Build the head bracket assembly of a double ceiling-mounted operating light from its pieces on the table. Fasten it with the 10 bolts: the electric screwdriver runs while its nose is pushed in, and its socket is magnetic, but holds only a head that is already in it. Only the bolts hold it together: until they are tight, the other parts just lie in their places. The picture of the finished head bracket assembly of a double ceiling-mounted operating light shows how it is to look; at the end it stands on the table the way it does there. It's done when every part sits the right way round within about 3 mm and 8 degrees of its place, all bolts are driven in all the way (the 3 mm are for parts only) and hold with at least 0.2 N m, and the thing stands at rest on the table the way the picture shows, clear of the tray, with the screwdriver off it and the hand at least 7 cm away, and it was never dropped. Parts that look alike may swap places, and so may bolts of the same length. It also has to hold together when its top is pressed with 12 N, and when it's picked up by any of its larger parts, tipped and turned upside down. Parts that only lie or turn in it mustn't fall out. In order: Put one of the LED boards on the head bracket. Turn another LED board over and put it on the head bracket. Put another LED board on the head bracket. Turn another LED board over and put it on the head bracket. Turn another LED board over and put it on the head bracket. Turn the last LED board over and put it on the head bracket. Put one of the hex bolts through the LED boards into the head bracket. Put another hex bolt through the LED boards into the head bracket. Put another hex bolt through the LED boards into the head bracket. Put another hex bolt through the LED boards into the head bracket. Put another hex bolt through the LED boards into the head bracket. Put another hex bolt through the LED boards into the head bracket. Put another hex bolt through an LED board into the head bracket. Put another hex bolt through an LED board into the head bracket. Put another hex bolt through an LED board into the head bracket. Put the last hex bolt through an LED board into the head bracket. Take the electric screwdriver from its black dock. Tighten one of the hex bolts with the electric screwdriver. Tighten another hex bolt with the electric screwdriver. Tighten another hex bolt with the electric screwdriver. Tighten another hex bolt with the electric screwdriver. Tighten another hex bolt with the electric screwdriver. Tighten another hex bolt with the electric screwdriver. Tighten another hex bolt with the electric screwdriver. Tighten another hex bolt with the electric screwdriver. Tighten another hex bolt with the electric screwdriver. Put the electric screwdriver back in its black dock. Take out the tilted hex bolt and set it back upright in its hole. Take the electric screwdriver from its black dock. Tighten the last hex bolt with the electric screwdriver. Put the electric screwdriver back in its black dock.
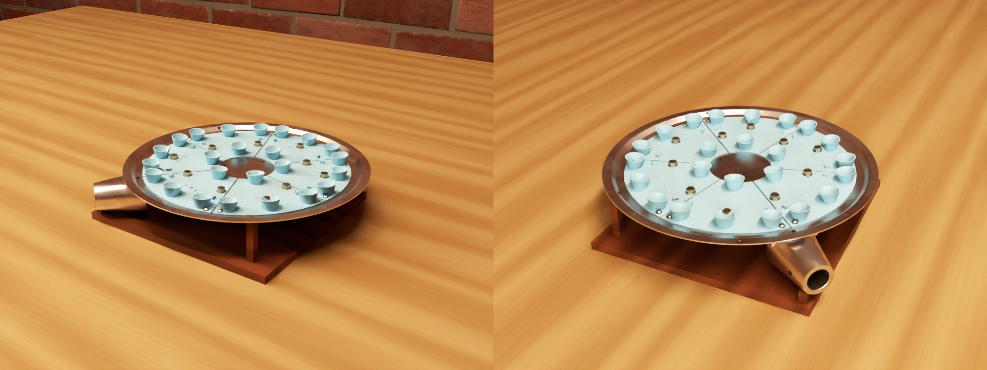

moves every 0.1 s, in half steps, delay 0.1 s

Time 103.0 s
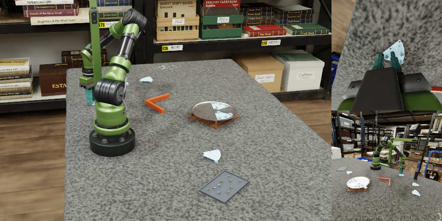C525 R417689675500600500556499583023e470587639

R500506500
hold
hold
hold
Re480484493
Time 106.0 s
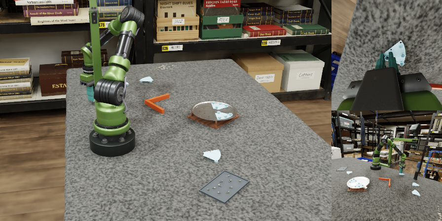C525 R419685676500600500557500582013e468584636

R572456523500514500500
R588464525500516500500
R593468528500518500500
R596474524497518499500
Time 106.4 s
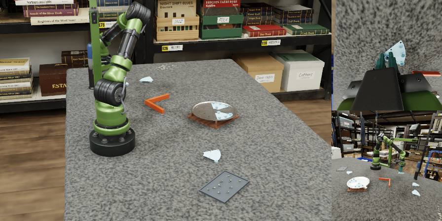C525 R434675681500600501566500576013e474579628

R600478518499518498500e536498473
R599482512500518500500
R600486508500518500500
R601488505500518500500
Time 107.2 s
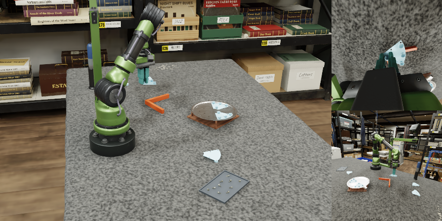C525 R478669684500600500583500556013e488577615

R600498482500516500500
R601496477499516498500e528506472
R599496472499518498500
R597496468500518500500
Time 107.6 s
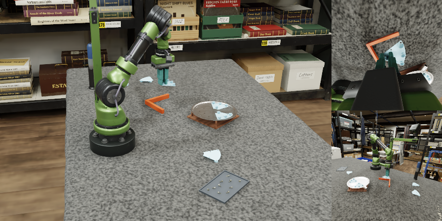C525 R500668679500600500590500544013e494578610

R596496466500516500500
R596496460499516498500
R591498453499516498500
R589502448500516500500
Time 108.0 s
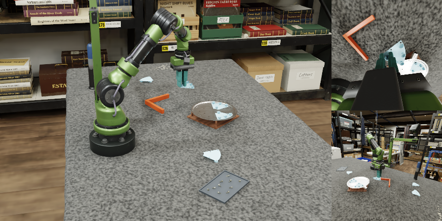C525 R521667671500600499595500533013e498579604

R588502446500516500500
R586504445500516500500
R583506443500516500500
R579512439499516498500e526518468
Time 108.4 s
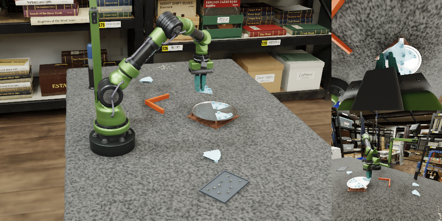C525 R540668659500600500598500521013e503581598

R576518436499516498500
R566528437500516500500
R557538443500512500500
R538540461500508500500
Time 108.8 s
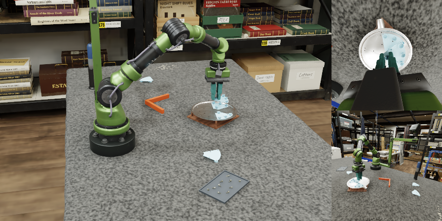C525 R555673646500600500600500509013e508585591

R520534479
R506522493499502498500
R501510497
hold
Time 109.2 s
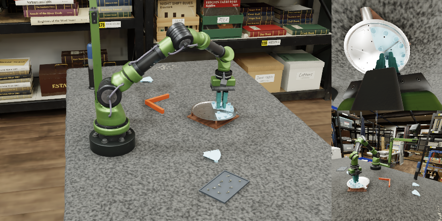C525 R559679641500600499600500506013e511589589

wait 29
R500502500
R500508500
R499514498
R499510498
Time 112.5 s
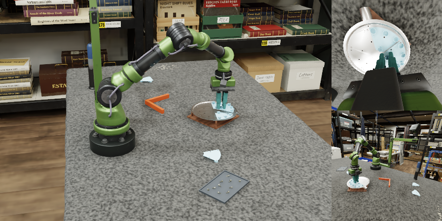C525 R559680641500600499600500506013e512589589

hold
hold
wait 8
R502502499
R502506499
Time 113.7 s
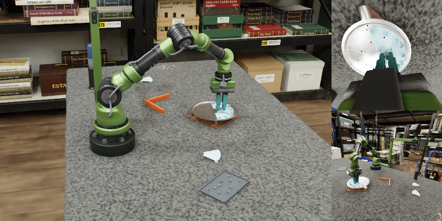C525 R559681641500600499600500506013e512590589

hold
hold
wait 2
Re494494507
hold
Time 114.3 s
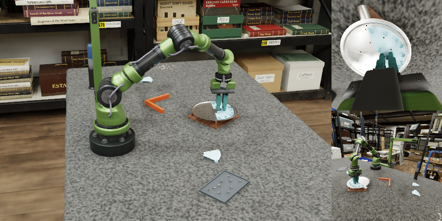C525 R559682641500600499600500506013e512590589

hold
R500502500500500500506
hold
hold
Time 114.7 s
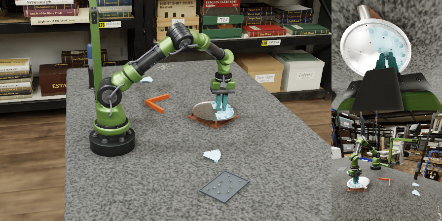C525 R559682641500600499600500506013e512589590

hold
hold
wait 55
R500498500
R500490500
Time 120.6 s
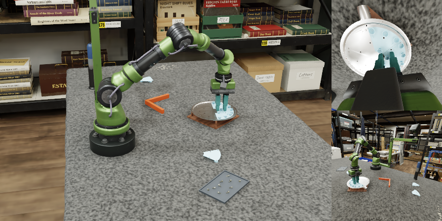C525 R559682641500600499600500506019e512589590

R499478503
R496464510503502501500
R491452525504504500540
R481450550508510499540
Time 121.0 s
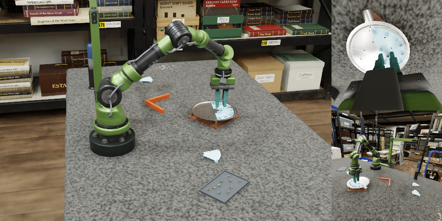C525 R559676643500600501600500505019e510588590

R469456579513514499540
R463468592513516501540
R462480595515518500540
R458488594514518499540
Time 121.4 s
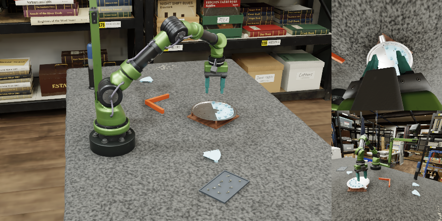C525 R552667660501600509600500495061e507585595

R452492596514518499526
R450494597516518498500
R450498595516518498500
R446498590514516497500
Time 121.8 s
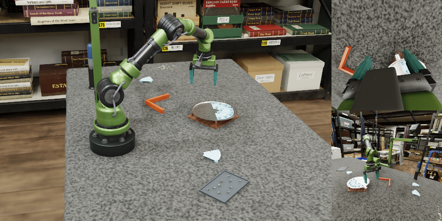C525 R542666681504598520598500481094e504585603

R440498588514516497500e481502540
R438498589516516496500
R438500587516516496500
R436504583513518495500
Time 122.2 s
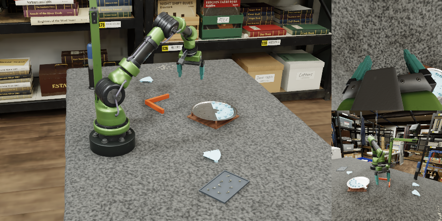C525 R529666700510595529595500469094e500585613

R436506582513518495500
R435506580513516495500
R434504578513516495500
R431506577512516493500
